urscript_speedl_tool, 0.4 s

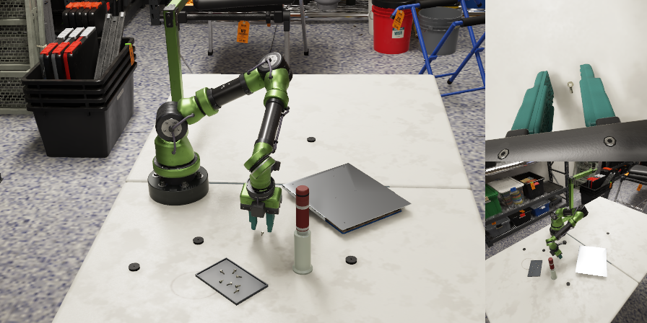R 8 993 1524, 1 96 29, 97 6 -23, 30. Camera 1019, -2 47 88, 100 4 0

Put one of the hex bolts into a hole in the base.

speedl(in_tool([0.008, 0.007, -0.002, -0.12, -0.56, 0.04]), a=5)
rq_move(173)
